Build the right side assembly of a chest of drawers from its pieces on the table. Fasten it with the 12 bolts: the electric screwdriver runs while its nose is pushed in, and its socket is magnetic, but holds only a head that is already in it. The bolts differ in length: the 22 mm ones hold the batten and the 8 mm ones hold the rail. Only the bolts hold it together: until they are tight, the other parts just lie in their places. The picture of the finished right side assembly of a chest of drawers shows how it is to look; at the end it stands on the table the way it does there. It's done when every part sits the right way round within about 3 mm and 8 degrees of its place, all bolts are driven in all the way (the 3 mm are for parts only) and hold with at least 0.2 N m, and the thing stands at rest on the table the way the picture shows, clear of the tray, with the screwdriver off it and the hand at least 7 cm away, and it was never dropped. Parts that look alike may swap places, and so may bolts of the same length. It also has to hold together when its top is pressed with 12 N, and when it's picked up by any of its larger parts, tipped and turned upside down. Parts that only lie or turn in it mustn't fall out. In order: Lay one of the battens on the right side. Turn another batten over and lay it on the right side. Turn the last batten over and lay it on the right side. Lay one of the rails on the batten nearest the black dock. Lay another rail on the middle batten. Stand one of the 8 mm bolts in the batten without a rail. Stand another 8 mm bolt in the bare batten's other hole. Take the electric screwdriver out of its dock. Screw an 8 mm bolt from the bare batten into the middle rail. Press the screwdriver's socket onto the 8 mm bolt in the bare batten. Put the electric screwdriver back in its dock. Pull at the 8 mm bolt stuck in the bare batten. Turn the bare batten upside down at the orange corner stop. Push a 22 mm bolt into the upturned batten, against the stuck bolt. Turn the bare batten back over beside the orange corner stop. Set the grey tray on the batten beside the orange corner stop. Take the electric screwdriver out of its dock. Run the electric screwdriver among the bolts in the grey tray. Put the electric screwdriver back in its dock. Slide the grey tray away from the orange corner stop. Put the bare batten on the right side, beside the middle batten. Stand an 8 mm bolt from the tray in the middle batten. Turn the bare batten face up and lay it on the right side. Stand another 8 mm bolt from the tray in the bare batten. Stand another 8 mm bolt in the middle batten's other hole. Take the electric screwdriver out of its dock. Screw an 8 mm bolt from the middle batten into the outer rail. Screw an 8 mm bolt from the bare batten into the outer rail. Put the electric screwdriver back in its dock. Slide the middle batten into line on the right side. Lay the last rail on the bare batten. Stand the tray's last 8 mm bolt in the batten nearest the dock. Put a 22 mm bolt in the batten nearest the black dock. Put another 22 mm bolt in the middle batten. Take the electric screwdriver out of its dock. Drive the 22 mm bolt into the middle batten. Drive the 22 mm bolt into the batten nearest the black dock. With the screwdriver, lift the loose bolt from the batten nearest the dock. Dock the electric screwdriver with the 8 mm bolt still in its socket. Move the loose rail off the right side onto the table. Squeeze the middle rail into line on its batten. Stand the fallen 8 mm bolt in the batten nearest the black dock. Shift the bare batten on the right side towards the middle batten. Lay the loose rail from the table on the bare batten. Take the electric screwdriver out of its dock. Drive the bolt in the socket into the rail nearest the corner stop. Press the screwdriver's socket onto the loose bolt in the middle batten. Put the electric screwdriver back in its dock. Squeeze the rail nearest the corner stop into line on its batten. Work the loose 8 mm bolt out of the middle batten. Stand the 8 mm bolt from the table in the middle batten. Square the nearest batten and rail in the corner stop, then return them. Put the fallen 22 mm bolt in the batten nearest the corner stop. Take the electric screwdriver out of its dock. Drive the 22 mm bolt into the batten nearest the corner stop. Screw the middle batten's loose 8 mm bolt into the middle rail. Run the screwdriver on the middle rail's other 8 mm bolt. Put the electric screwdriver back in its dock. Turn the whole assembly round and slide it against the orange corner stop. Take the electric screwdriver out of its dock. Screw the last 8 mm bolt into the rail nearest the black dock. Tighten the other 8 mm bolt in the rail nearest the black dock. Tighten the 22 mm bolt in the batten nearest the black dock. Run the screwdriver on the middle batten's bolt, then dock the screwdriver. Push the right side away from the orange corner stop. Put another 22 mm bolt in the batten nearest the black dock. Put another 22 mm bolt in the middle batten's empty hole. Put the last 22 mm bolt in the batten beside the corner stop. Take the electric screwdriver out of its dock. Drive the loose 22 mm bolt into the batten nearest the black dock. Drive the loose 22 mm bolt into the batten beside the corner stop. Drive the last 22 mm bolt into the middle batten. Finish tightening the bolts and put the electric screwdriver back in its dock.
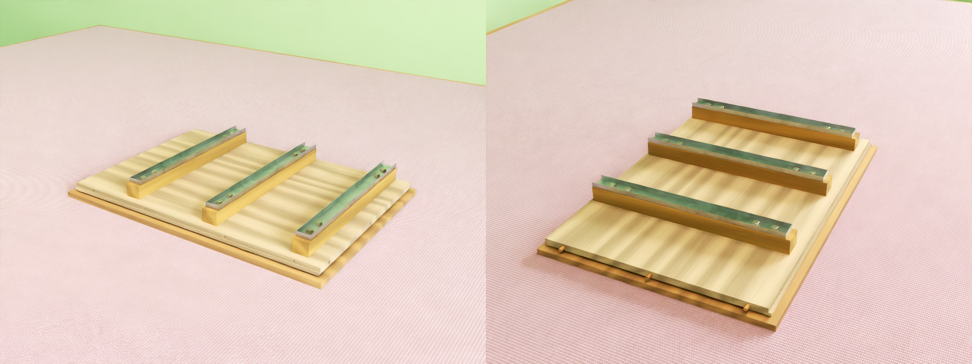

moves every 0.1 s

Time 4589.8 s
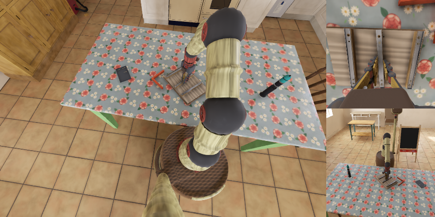C566 R542706403500600500436500577016e542559333

hold
hold
hold
hold
